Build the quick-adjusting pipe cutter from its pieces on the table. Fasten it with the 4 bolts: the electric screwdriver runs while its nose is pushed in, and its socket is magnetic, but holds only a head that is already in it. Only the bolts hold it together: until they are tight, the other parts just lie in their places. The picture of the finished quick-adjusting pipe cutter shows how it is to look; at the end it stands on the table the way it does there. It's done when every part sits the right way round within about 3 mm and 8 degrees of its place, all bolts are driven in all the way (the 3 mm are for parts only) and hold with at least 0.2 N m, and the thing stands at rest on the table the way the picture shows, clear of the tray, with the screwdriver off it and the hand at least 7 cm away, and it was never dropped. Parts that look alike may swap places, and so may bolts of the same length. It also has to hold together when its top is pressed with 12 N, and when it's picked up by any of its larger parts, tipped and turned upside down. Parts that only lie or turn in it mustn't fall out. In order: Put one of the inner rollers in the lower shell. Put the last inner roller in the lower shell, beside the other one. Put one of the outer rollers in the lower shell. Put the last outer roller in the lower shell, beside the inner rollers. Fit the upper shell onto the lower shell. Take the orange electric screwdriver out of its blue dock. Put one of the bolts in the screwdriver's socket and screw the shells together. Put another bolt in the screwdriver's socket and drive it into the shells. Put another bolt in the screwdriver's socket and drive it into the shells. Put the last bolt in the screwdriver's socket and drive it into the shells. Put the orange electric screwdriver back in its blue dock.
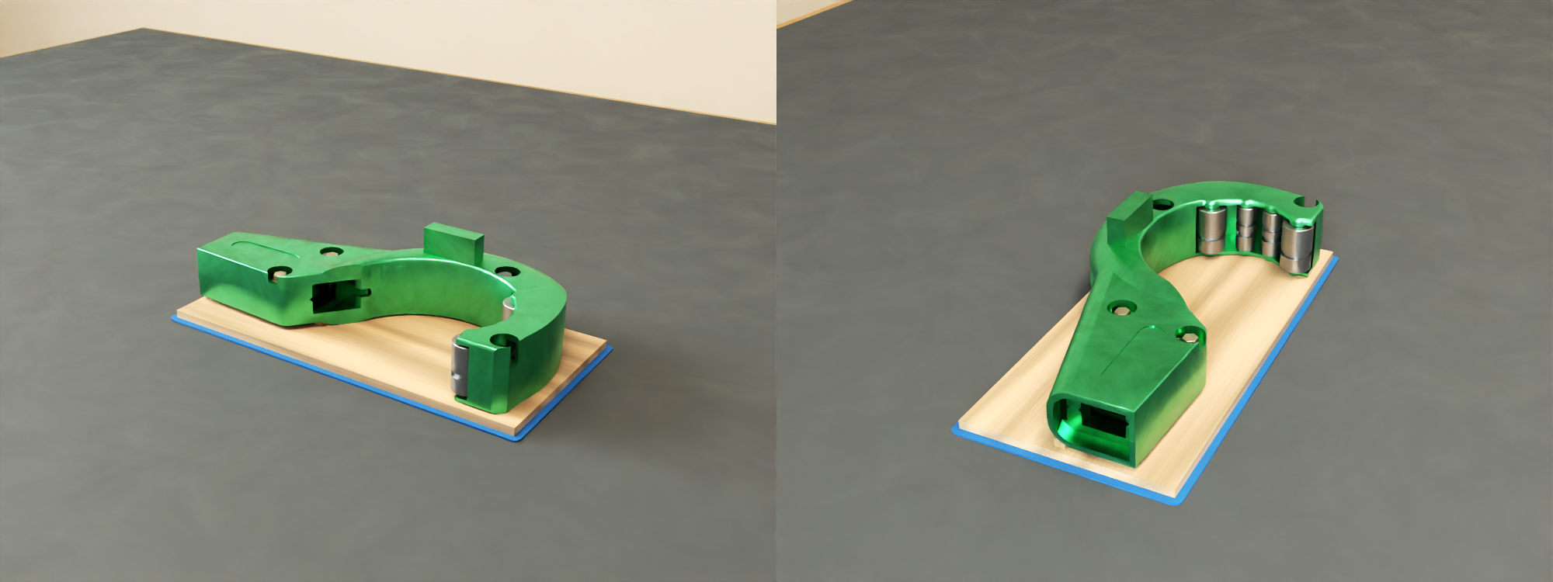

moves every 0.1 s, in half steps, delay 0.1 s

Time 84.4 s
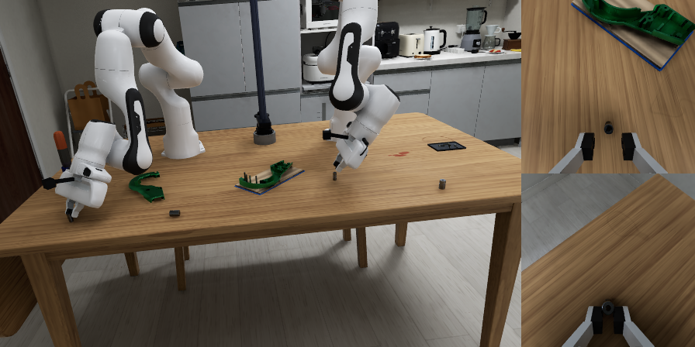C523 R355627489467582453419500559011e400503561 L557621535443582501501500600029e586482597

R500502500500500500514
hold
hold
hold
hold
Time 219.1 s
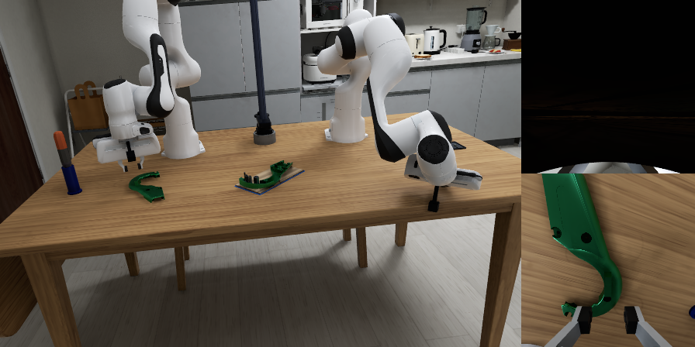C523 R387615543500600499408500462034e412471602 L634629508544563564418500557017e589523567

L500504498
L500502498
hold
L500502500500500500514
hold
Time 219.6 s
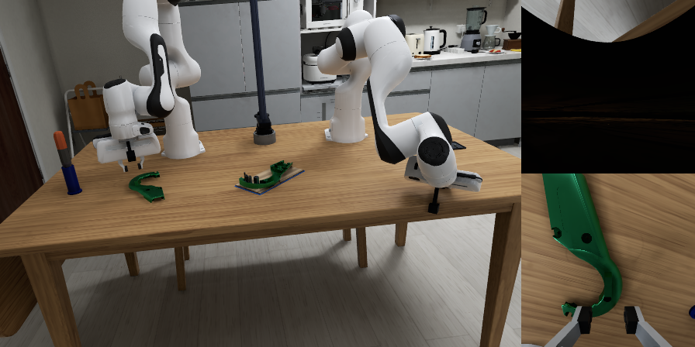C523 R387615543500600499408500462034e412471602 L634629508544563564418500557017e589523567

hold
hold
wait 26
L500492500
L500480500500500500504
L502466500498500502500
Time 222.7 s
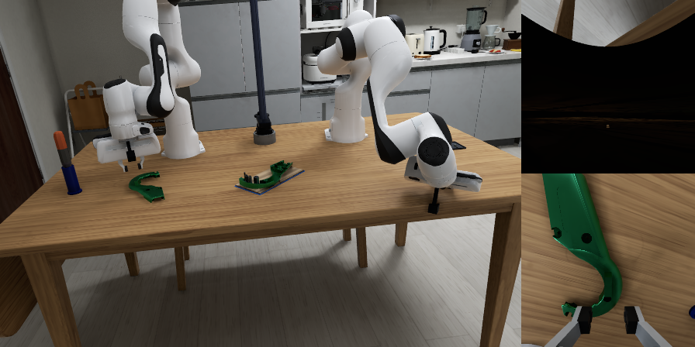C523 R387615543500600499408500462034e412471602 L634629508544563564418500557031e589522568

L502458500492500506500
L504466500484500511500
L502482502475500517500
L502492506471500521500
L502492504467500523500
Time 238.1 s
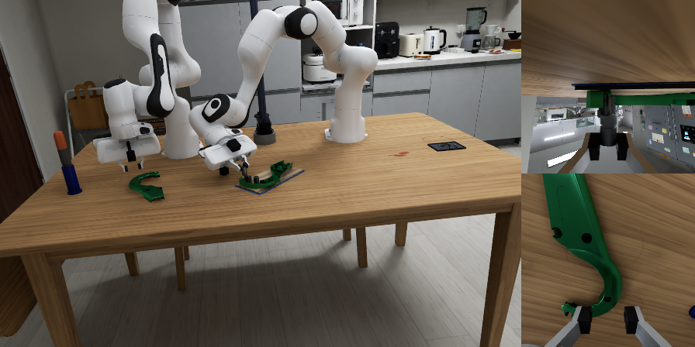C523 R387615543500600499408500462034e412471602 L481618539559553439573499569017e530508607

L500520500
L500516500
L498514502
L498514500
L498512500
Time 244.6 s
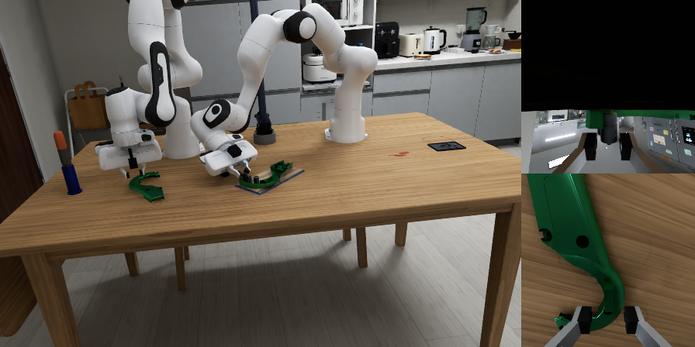C523 R387622542500600499408500462034e418477591 L481623539558553438573499568024e529511606

R498520500
R500516500
R502508498
hold
R500500500
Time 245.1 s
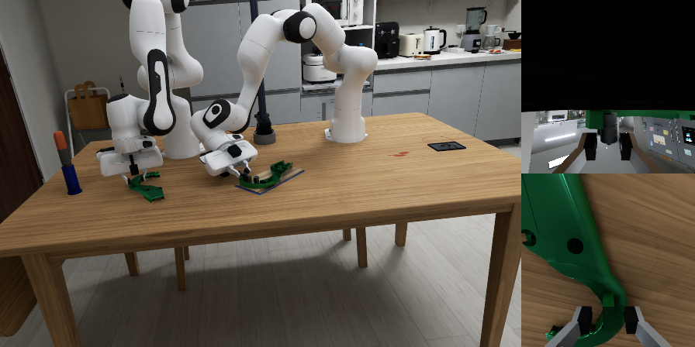C523 R387626542500600499408500462034e418479586 L481623539558553438573499568024e529511606

hold
hold
hold
R500500500500500500466
hold
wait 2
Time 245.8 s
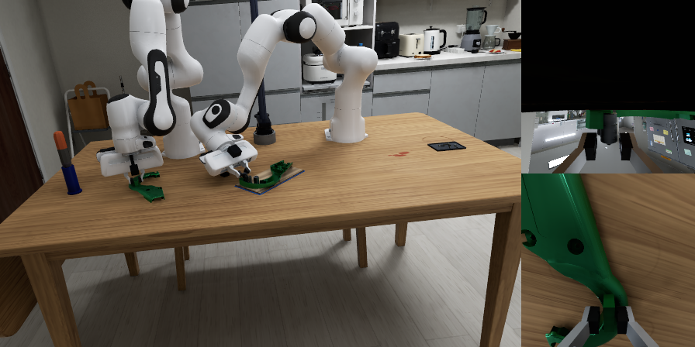C523 R387626542500600499408499462010e418479586 L481623539558553438573499568024e528511606

hold
hold
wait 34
R500498498 L500498500
R500490498 L500490500
R500478500 L500478500
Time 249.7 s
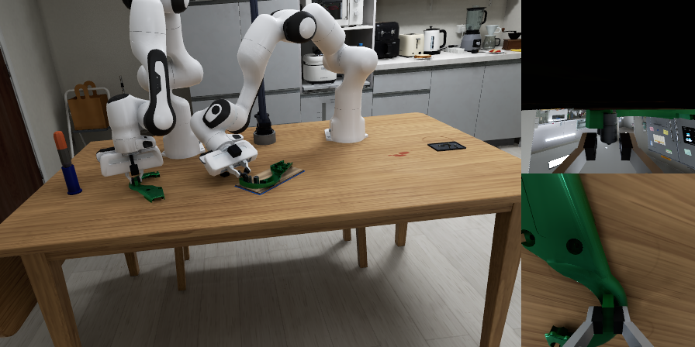C523 R387626542500600499408499462010e418479587 L481623539558553438573499568024e529511606

R500456500 L498460498
R502440500500498500500 L500446496502498500487
R518440489500488498500 L528450491504492504500
R543454479500476498500 L570470486506482506500
R557470468500468500500 L599490481508476506500
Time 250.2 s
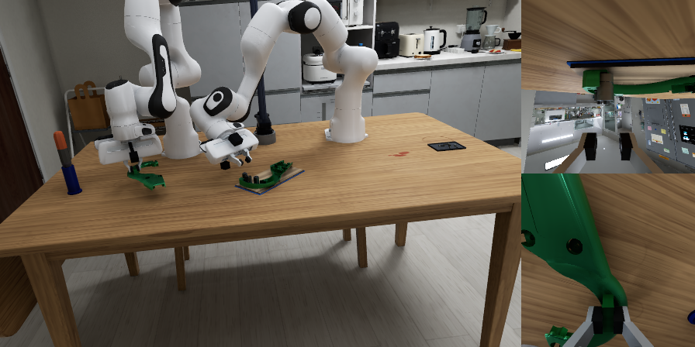C523 R391613540500600500411500454010e412471604 L488612537560556443569500572011e535501606

R561484460498464500500 L607498483508474508500
R565492460498462498500 L609500484508474510500
R567494464500462498500 L609500486508474510500
R567494468500462500500 L609502486508474510500
R567492468500464500500e534506493 L607504485508474510500
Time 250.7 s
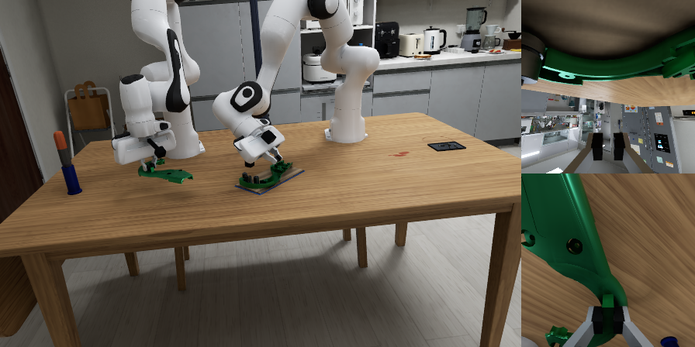C523 R408610530500600500433500426010e417471602 L516612533566564461551500586011e548492603

R569492470498464498500 L605502483506474510500
R573494474500464498500 L607502483506474510500
R575496476500464500500 L608502488506474512500
R575496476500464500500 L610504492506474512500
R575494482498464498500 L606500489504474512500
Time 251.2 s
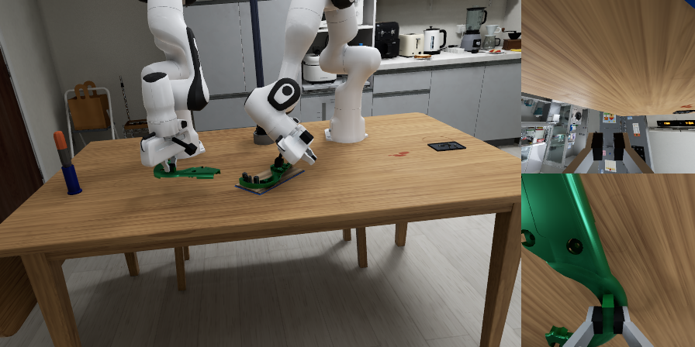C523 R428609523500600500461500408010e426473600 L545612529566572480530500596011e561486601

R574492486500464498500 L600498487504472512500
R578492491500464498500 L602496491504472512500
R582494493500464500500 L606500501502472512500
R584494499498462500500 L606500503502472512500
R584494503500462498500 L604498503502474514500
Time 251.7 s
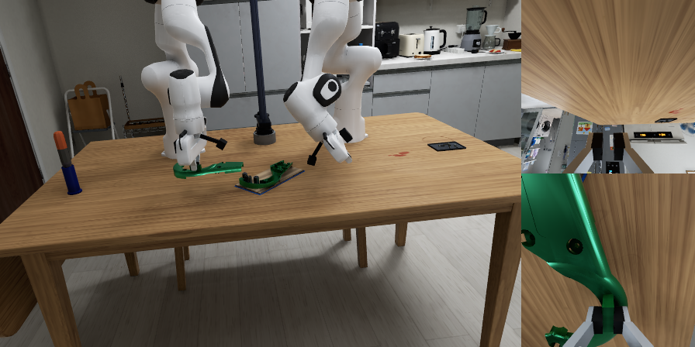C523 R449608521500600499495499400010e432475600 L572612528560580498505499600011e573482601

R582492509500464498500 L604500501500472514500
R582492513500464498500 L604502501498472514500
R582494515500464498500 L606504505498472514500
R583496517500464500500 L608502510498470514500
R585496521500464500500e528508509 L605500517498470514500
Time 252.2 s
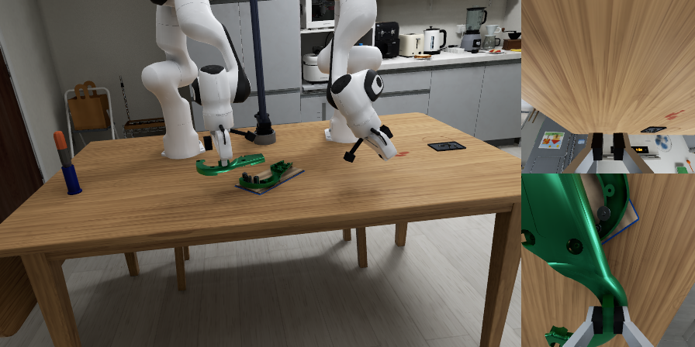C523 R471607524501600499529499404010e437476601 L601613529548587511478500598011e584480601

R585494525500464500500 L603498523496470514500
R583494529500464498500 L601500529496470514500
R581494533502464498500 L599502533496470514500
R579494533502464500500 L595500539494468512500
R573494530500468500500 L593496545492466512500
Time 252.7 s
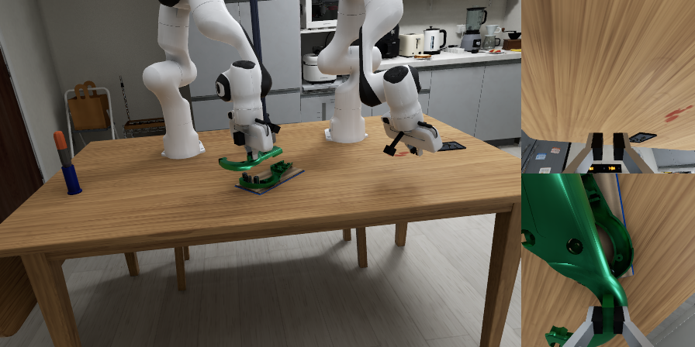C523 R493606531501600500560500420010e443478603 L627613537532593519452499587011e595478604

R563500526500474498500 L588498553492468512500
R551508520500478498500 L586500557490468512500
R532522513500486500500 L580504565490468512500
R516532509500494500500 L576504573490466512500
R504530504502498498500 L571506580488468512500
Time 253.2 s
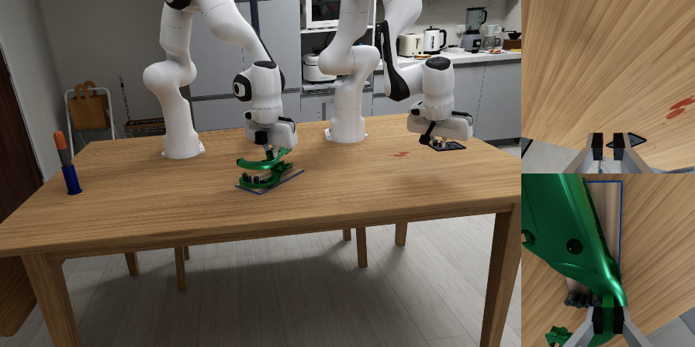C523 R505610536500600500572499431010e449481602 L650613553516597518427499569011e604476610

R498520500 L569502582488468510500
R498508500 L565498584488468508500
L559498586488470508500
R500498498 L557500590488470506500
L555506590488468506500
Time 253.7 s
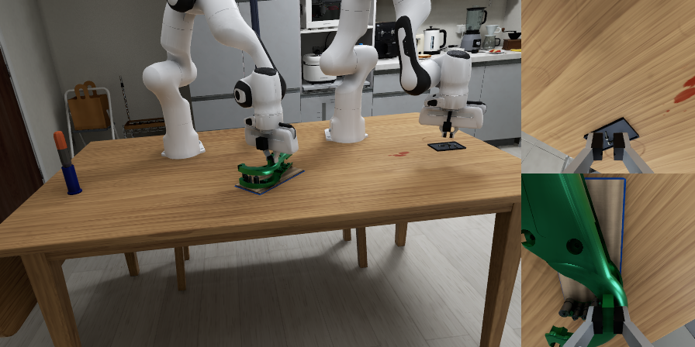C523 R505612536502600500573499431010e450482601 L667613576504600508411500545011e610474619

L551508582488470506500
L546512572490474504500
L534522553494482502500
L523534535496488502500
L512532514
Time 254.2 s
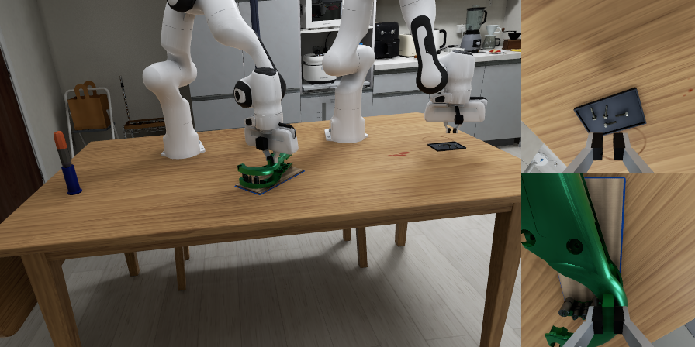C523 R505612536502600500573499431010e450482601 L678618592500600500403500526011e617475621

L504522504
L502510498
hold
hold
hold
hold
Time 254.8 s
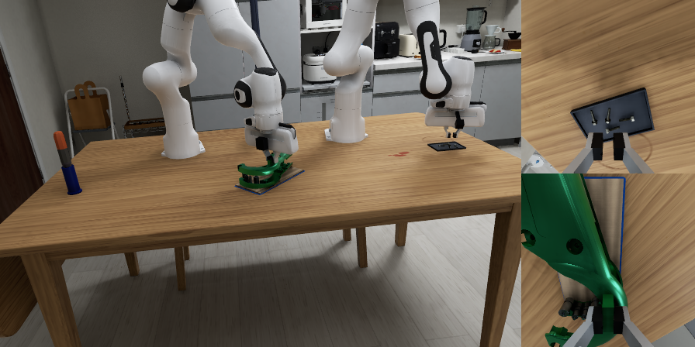C523 R505612536501600500573499431010e450482601 L678621593500600500403500525011e620477619

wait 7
R500504502e508504504
R500510502
R502516502
R500520500
R500518502
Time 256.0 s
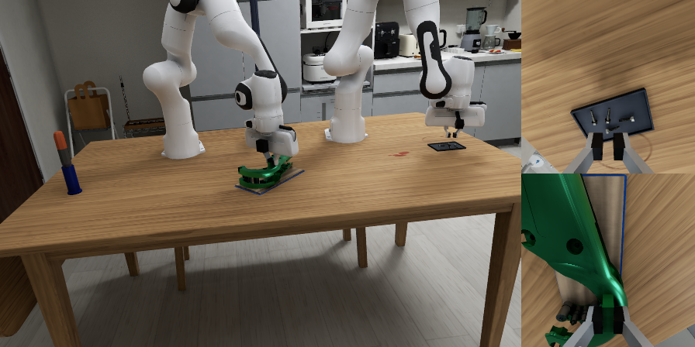C523 R505616536501600500573499431010e452484601 L678621593500600500403500525011e620477619

R500512502500500498500
hold
R498502500
hold
R500500500
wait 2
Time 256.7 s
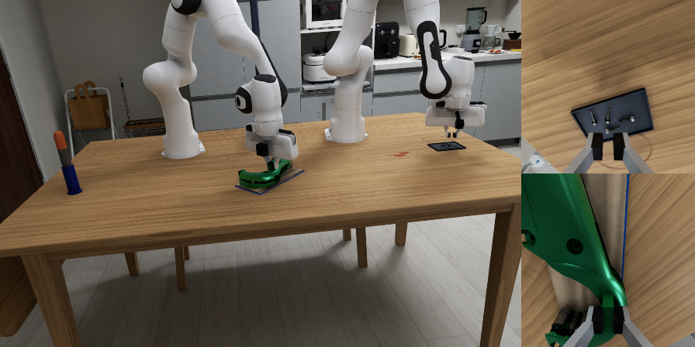C523 R505618537502600500573498431010e453485600 L678621593500600500403500525011e620477619

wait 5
R502500500
R502504498
hold
R500504500
R502502500
hold
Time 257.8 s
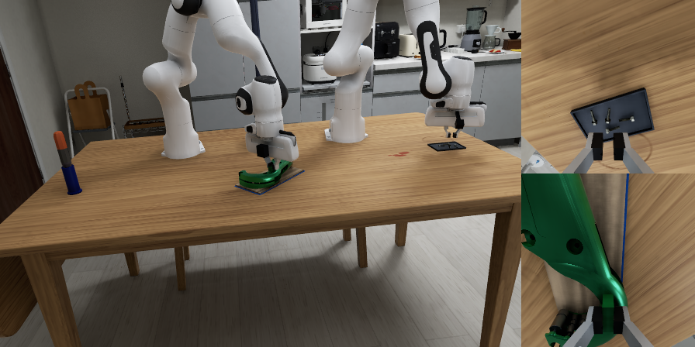C523 R505619537502600500573498431010e454486599 L678621593500600500403500525011e620477619

R500500500
R498500500
hold
R500500498
R502500498
hold
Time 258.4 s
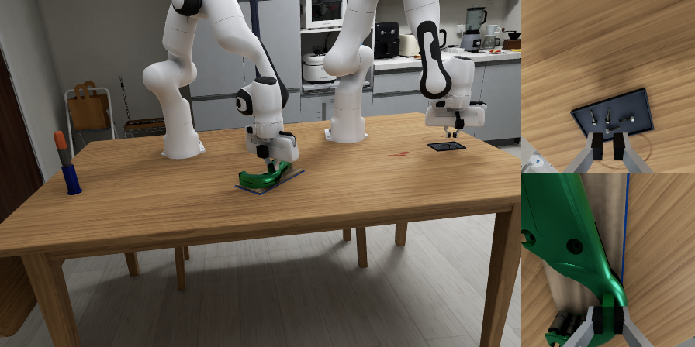C523 R505619536502600500573499431010e454486599 L678621593500600500403500525011e620477619

R504500500
R504500502
R502500502
R500500502
R500502500
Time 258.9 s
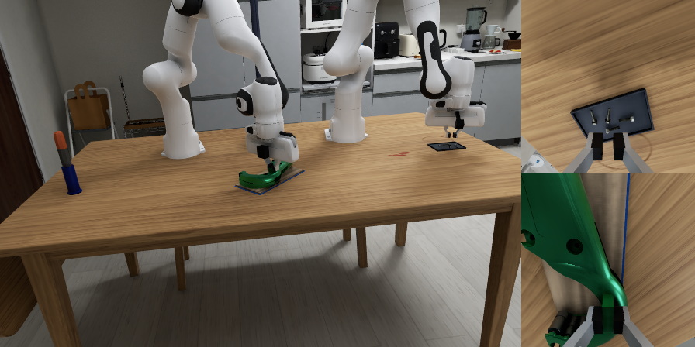C523 R505619536502600500573499432010e454486599 L678621593500600500403500525011e620477619

R502502498
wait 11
R502496498
R502494498
R500492498
R502494498
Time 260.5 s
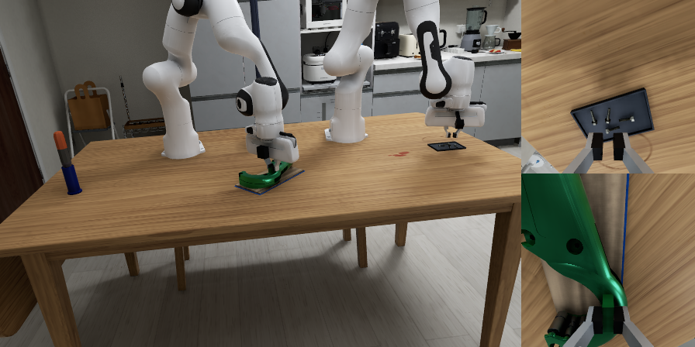C523 R505619536502600500572499431010e454486599 L678621593500600500403500525011e620477619

R500500500
R500504502
hold
R500502502
R498500500
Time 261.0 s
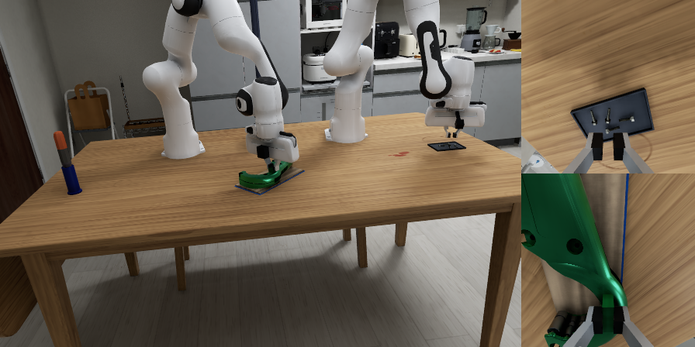C523 R505620536502600500573499431010e454486599 L678621593500600500403500525011e620477619

R498502500
R500502498
R502502498
R504502500
hold
R502502502
hold
R500502500
hold
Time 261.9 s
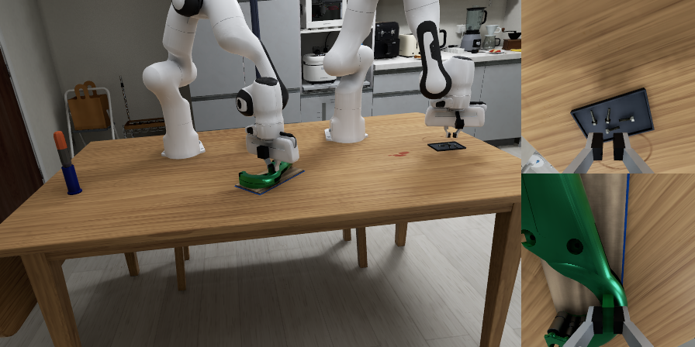C523 R505620536502600500573499431010e454486599 L678621593500600500403500525011e620477619

R500504498
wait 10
R500498498
R500498498498500498514
hold
hold
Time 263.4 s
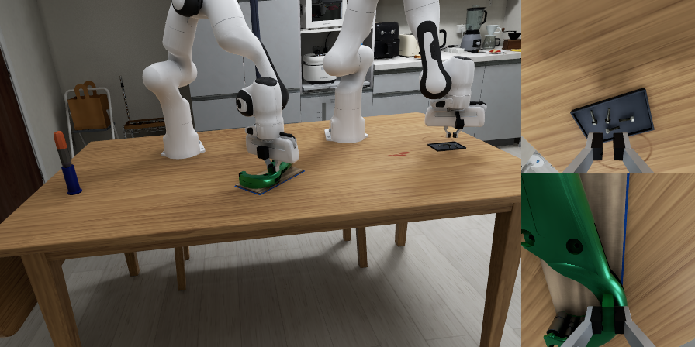C523 R505620536502600500573498431024e454486599 L678621593500600500403500525011e620477619

hold
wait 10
R500500500500500500476
hold
hold
hold
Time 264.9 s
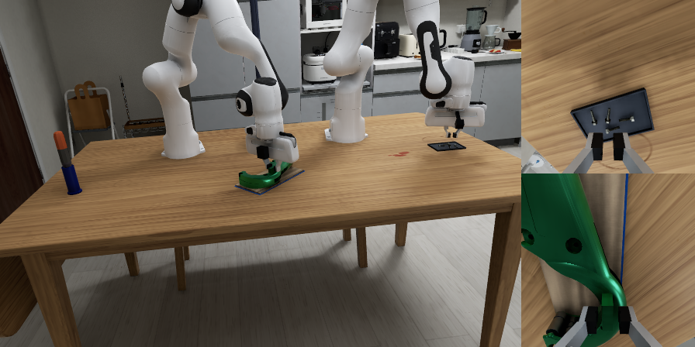C523 R505620536502600500573498431010e454486599 L678621593500600500403500525011e620477619

R500500500
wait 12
R500498500
R502494500
hold
R500496498
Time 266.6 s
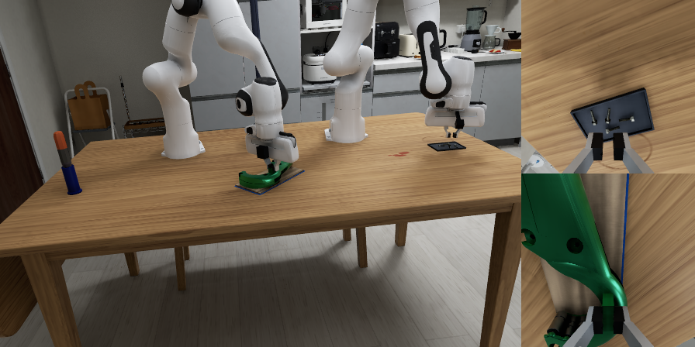C523 R505619536502600500573498431010e454486599 L678621593500600500403500525011e620477619

R500500498
R500502498
R502502500
R504504500
hold
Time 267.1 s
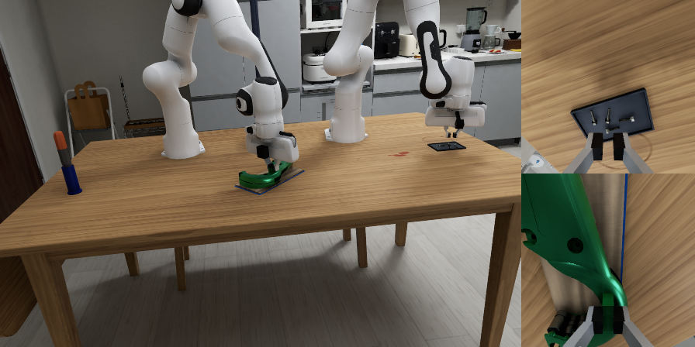C523 R505619536502600500572498431010e454486599 L678621593500600500403500525011e620477619

R502504502
R500504502
R498506500
R500506498500498500500
hold
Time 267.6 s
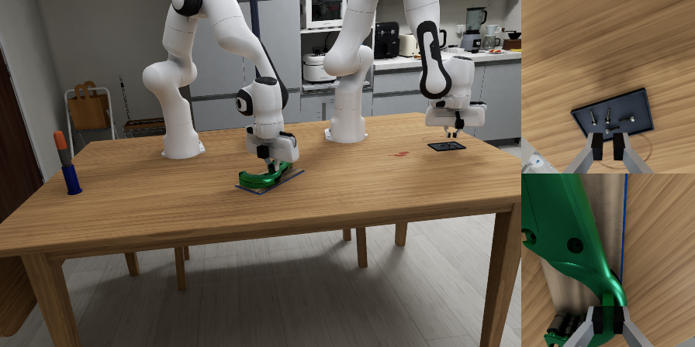C523 R505619536502600500572499431010e454486599 L678621593500600500403500525011e620477619

R502506498
R502506500
R502506502
R500506504
hold
